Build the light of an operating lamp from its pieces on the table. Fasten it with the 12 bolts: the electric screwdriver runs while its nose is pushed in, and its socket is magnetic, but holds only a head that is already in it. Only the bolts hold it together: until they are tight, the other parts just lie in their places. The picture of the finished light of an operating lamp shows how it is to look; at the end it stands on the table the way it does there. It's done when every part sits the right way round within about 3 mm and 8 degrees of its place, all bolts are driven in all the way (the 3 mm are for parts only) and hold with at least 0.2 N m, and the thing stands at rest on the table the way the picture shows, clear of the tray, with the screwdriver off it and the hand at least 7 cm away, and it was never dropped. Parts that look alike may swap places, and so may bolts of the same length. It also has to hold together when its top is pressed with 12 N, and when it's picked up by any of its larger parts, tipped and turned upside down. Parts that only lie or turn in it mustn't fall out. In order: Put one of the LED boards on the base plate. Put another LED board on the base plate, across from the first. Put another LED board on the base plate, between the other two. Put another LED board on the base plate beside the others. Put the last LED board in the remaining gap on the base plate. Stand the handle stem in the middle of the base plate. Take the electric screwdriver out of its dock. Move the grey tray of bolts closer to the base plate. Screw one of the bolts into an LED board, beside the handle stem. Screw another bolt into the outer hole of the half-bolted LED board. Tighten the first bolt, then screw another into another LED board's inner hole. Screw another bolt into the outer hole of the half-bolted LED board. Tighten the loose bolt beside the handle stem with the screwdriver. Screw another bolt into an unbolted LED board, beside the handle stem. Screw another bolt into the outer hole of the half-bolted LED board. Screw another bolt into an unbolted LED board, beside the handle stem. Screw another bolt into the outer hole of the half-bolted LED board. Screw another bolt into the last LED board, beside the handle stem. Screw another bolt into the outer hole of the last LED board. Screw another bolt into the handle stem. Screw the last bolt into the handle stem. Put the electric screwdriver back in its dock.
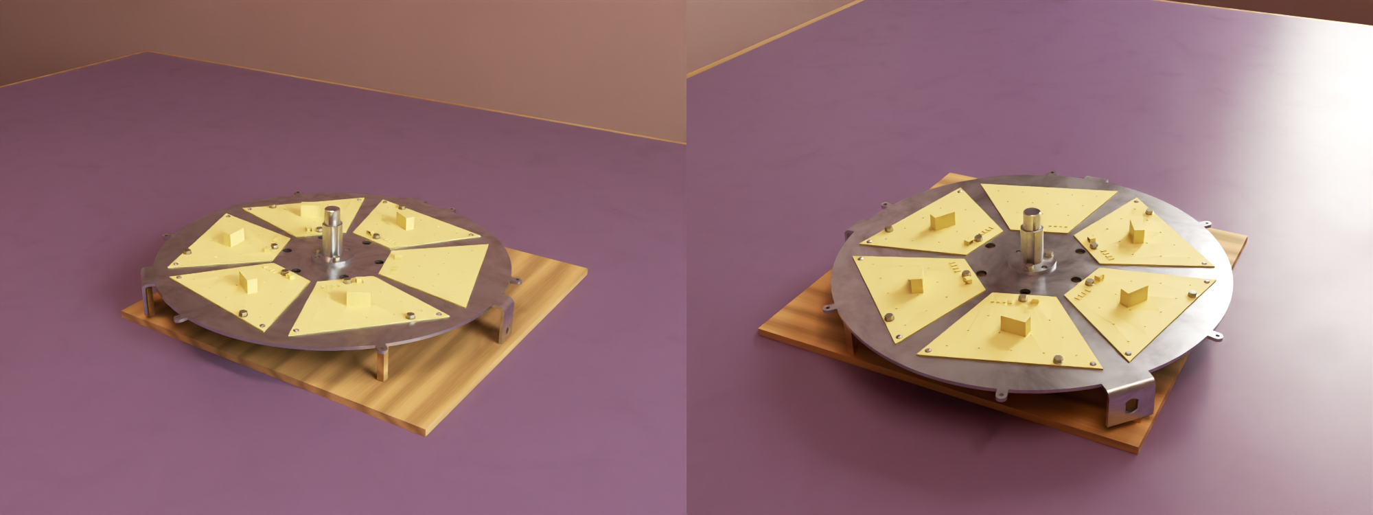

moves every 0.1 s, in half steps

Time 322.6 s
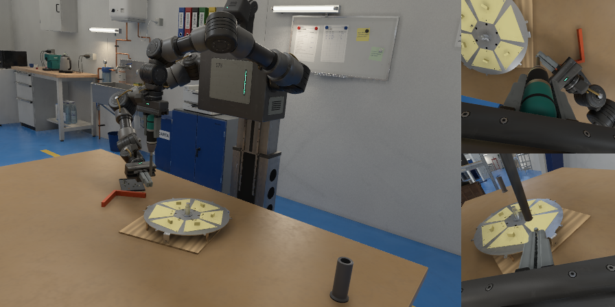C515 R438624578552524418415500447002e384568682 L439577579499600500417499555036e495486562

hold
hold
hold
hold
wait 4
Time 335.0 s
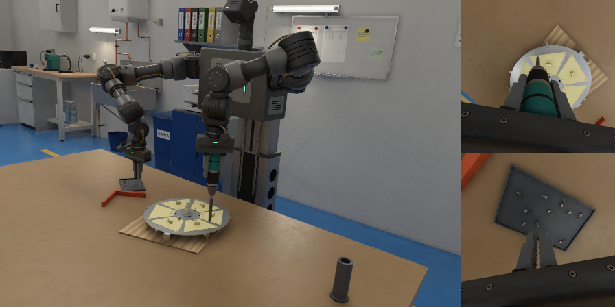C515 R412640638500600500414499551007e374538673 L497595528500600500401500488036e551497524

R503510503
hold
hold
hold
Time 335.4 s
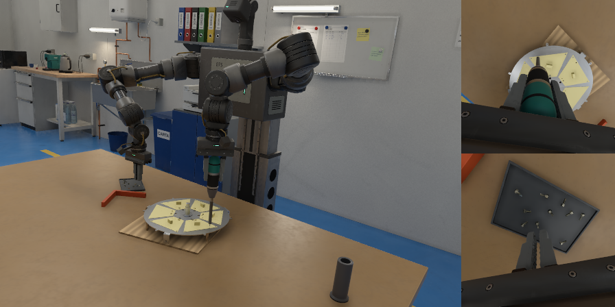C515 R413642638499600500414499551007e374539672 L497597528500600499401499488036e551498524

hold
hold
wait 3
R500500500
hold
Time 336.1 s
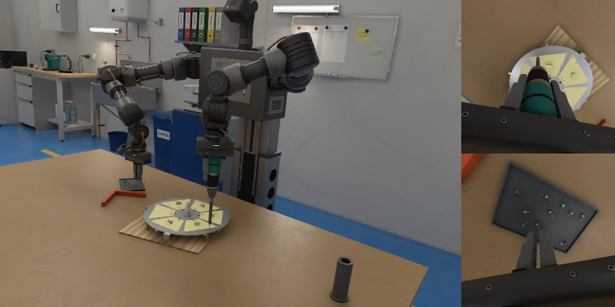C515 R413642638499600500414499551007e374539672 L497597528500600499401500488036e551498524

hold
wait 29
R500502500
R499514501 L500502503
R499526501 L500504503
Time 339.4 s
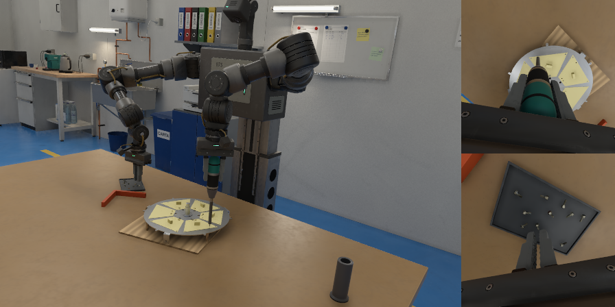C515 R412643638499600501414499551007e374540672 L497597528500600499401499488036e551498524

R499528501 L500506503
R499522499
L501502501
hold
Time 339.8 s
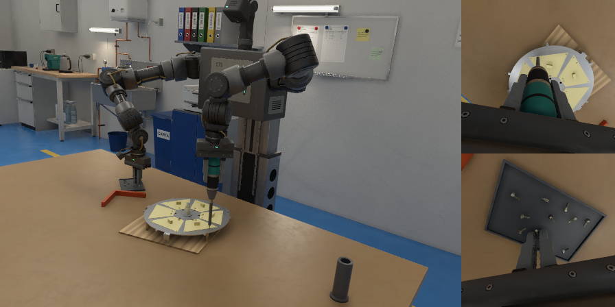C515 R412647638499600501414499551007e375543672 L497598529500600499401500488036e551499524

hold
L499498501
L499498499
hold
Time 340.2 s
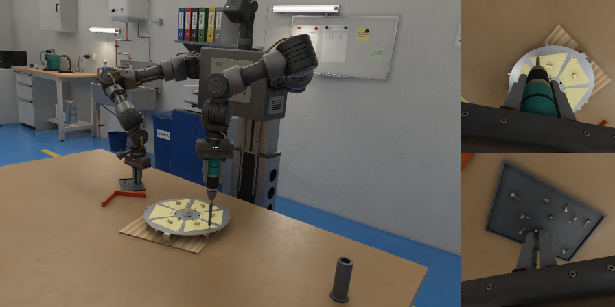C515 R412647638499600500414499551007e375543673 L497599529500600499401500488036e551499524

L501498499
hold
L503498503
L500498506499500499500
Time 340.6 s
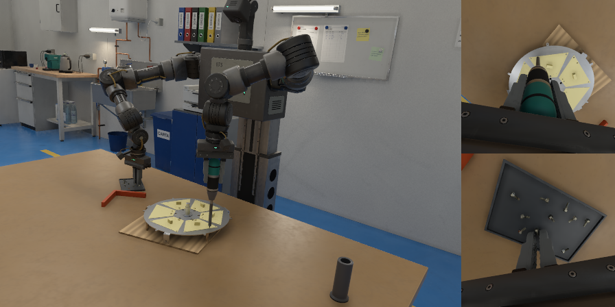C515 R412647638499600500414499551007e375543673 L497599529499600499401499488036e551499524

L497498503
L496498498
hold
L501500499
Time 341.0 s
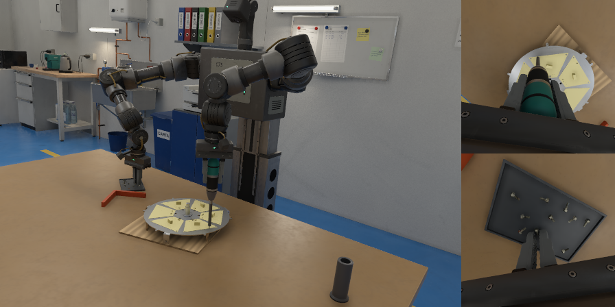C515 R412647638499600500414499551007e375543673 L497599529500600499401500488036e550499524

L503500500
hold
L501498501
hold
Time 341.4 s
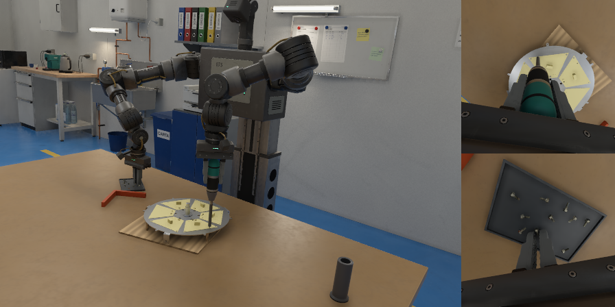C515 R412647638499600500414499551007e375543673 L497599529500600499401500488036e550499524

hold
hold
hold
hold
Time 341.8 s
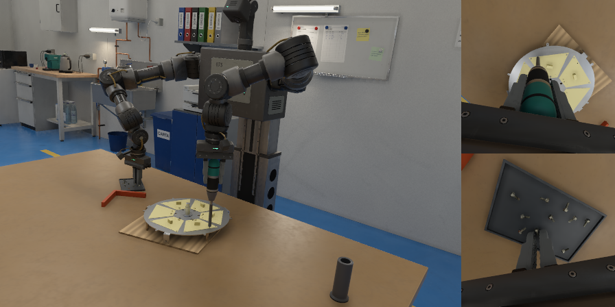C515 R412647638499600500414499551007e375543673 L497599529500600499401500488036e550499524

hold
hold
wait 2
R501502501500500500493
L500498500
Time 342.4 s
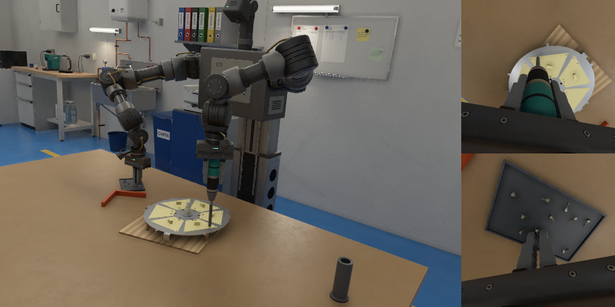C515 R412647638499600500414499551002e375543673 L497599529500600499401500488036e550499524

L500502500
L500504500
L500506500
L500508500
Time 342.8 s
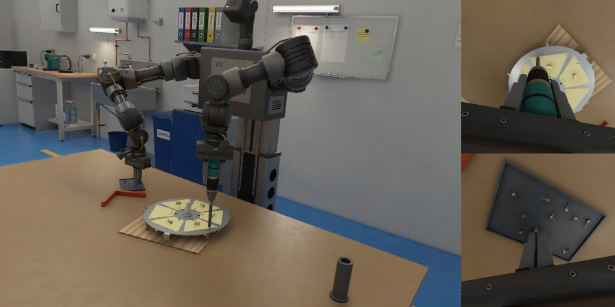C515 R412647638499600500414499551002e375543672 L497600529500600499401500488036e550500524

L500510500
L500510500
R500502500 L501510499
hold
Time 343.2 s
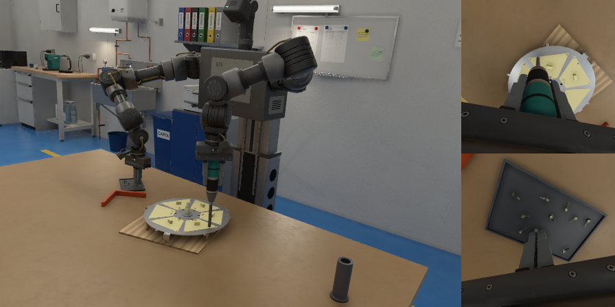C515 R412647638499600500414499551002e375543672 L497600529500600499401500488036e550500524

L501508499
hold
hold
L500508500
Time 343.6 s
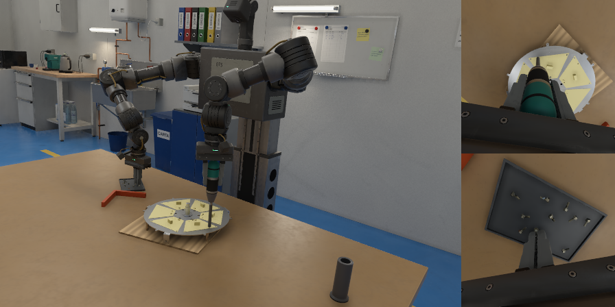C515 R412647638499600500414499551002e375543672 L497601529500600499401500488036e550501524

hold
L501508499
L501508499
hold
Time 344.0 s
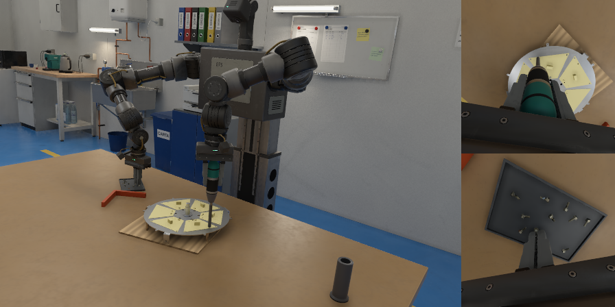C515 R412647638499600500414499551002e375543672 L497601529500600499401500488036e550501524

hold
hold
L500508500
L501510499
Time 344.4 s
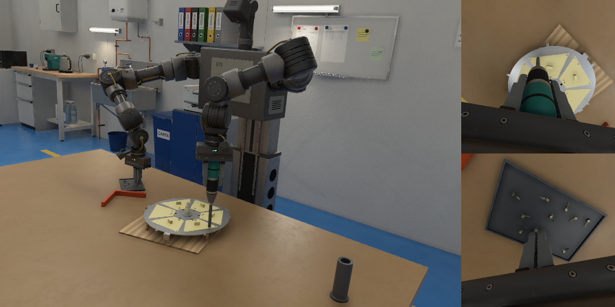C515 R412647638499600500414499551002e375543672 L497601529500600499401500488036e550501524

hold
hold
hold
hold
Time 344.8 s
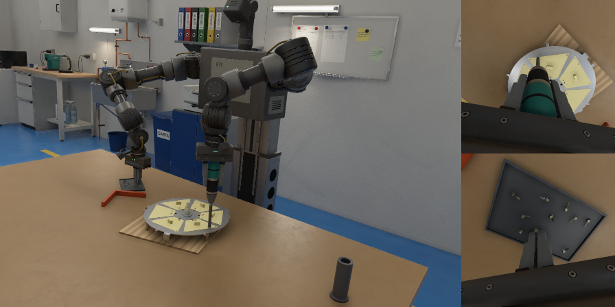C515 R412647638499600500414499551002e375543672 L497601529500600499401500488036e550501524

L500508500
hold
hold
L501508499
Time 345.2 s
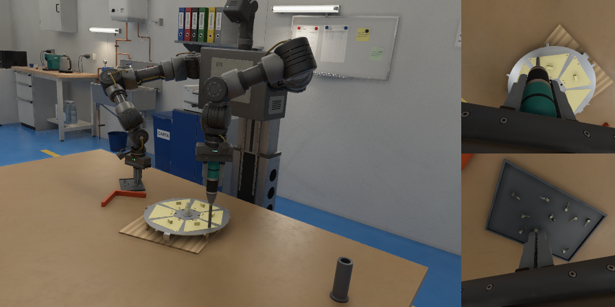C515 R412647638499600500414499551002e375543672 L497601529500600499401500488036e549501524

hold
hold
hold
hold
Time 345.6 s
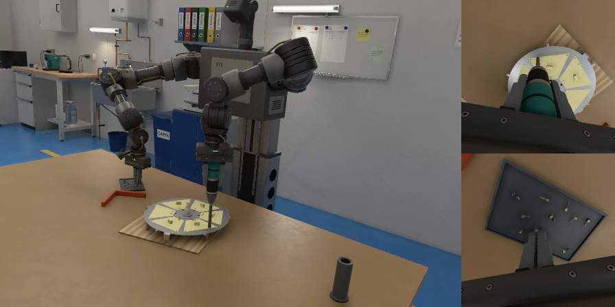C515 R412647638499600500414499551002e375543672 L497601529500600499401500487036e550501524

hold
hold
hold
hold
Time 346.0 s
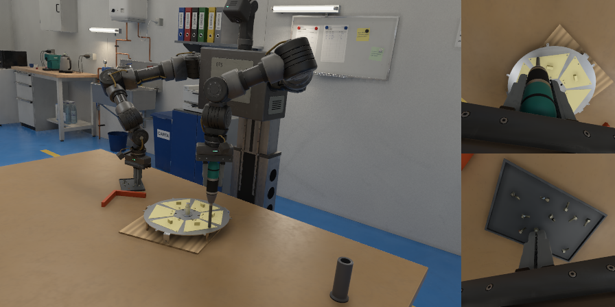C515 R412647638499600500414499551002e375543672 L497601529500600499401500488036e550501524

hold
hold
hold
hold
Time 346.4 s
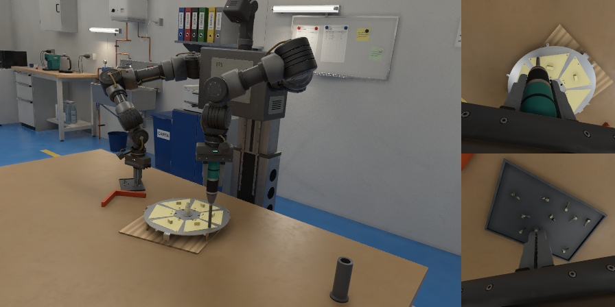C515 R412647638499600500414499551002e375543672 L497601529500600499401500488036e550501524

hold
hold
L501504499
L501492499
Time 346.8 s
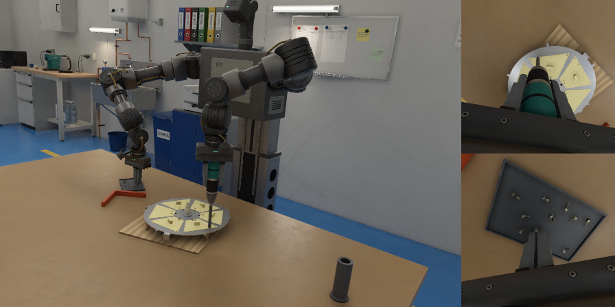C515 R412647638499600500414499551002e375543672 L497601529500600499401500488036e550501524

L499474501
L494452505
L480434516e488452514
L456430535
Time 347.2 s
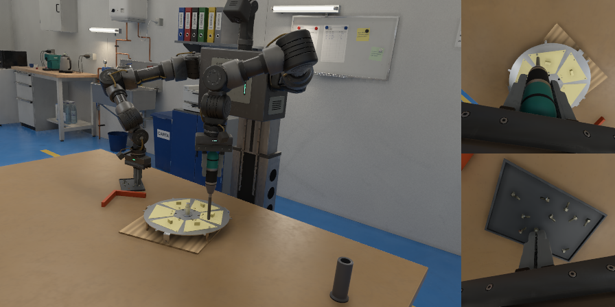C515 R412647638499600500414499551002e375543672 L495592530500600499401500488036e550496525

L436456549
L430502552
L445542541
L468554522
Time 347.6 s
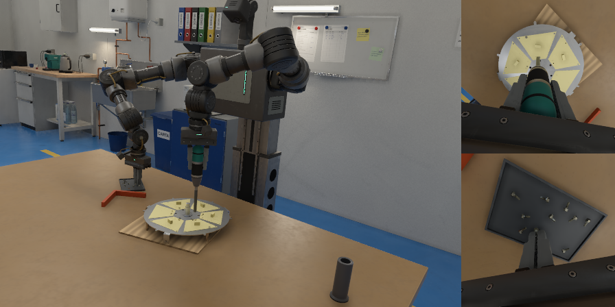C515 R412647638500600500414500551002e375543672 L483593539500600499401500488036e537495528

L490540507
L501520501
hold
hold
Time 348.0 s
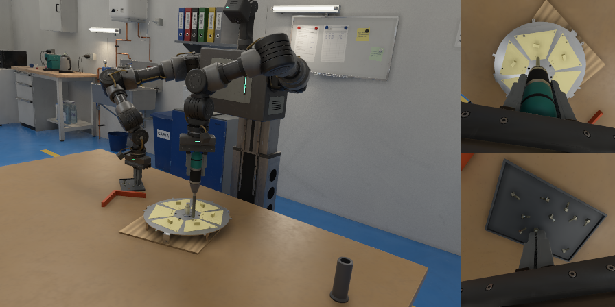C515 R412647638499600500414499551002e375543672 L482598540500600499401500488036e535499528

hold
hold
hold
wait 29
L500500503
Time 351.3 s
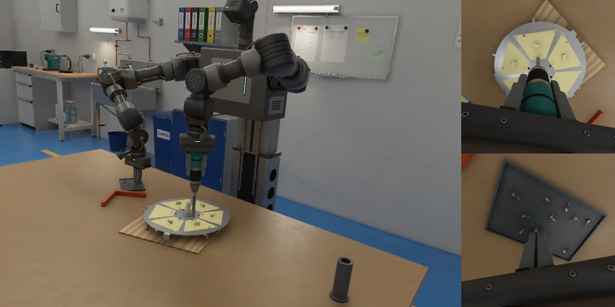C515 R412647638499600500414499551002e375543672 L482598540500600499401500488036e535499528

L500504506e497498503
L500506506
L500504503
L501502501
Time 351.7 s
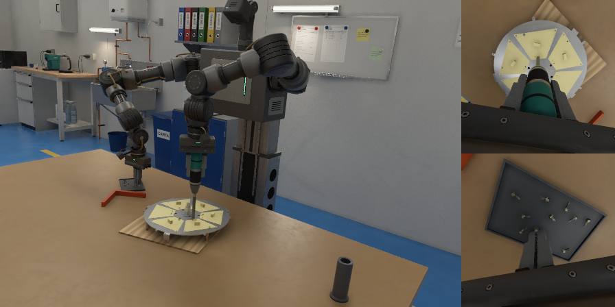C515 R412647638499600500414499551002e375543672 L482599540500600499401500488036e535499528

hold
hold
L499498501
hold
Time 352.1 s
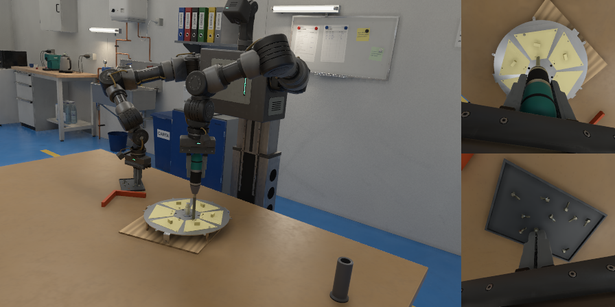C515 R412647638499600500414499551002e375543672 L483599540500600499401500488036e535500528

L499500499
L501500499
L504500499
L504500502
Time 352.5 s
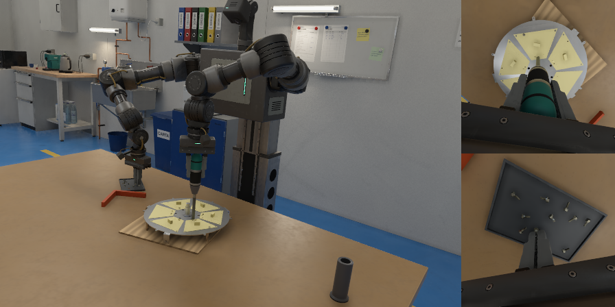C515 R412647638499600500414499551002e375543672 L483599540500600499401500488036e535500528

L500500503
hold
L497500500
L499502499
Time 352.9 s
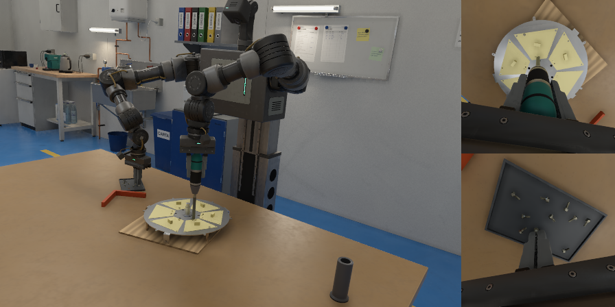C515 R412647638499600500414499551002e375543672 L483599541500600499401500488036e534500528

hold
L500504500
L500508500
L500510500
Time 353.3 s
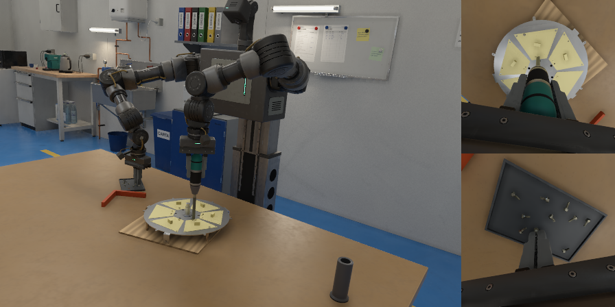C515 R412647638499600500414499551002e375543672 L483600541500600499401500488036e534500528

L500510500
L500510500
hold
L501510501
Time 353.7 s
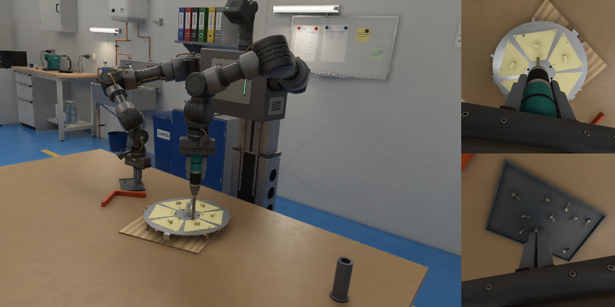C515 R412647638499600500414499551002e375543672 L482600540500600498401499488036e534501528

hold
hold
hold
hold
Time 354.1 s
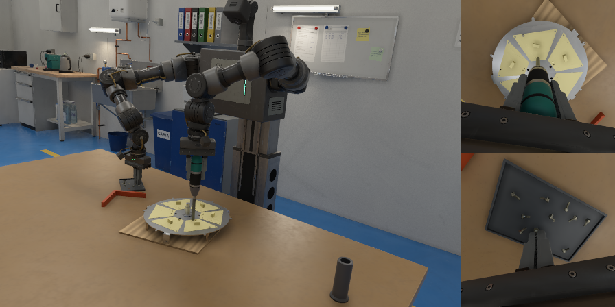C515 R412647638499600500414499551002e375543672 L482601540499600498401499488036e534501528

L501506501
hold
hold
hold
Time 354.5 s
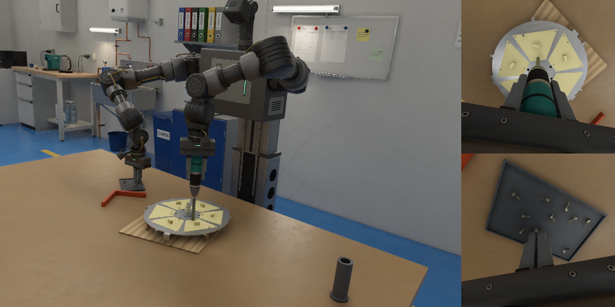C515 R412647638499600500414499551002e375543672 L482601540499600498401499488036e534501528

L500508503
hold
hold
hold
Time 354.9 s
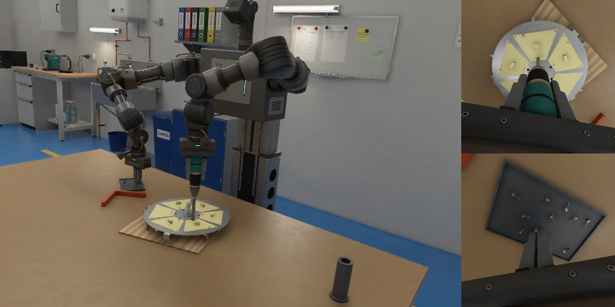C515 R412647638499600500414499551002e375543672 L482601540500600498401499487036e534501528

hold
hold
hold
hold
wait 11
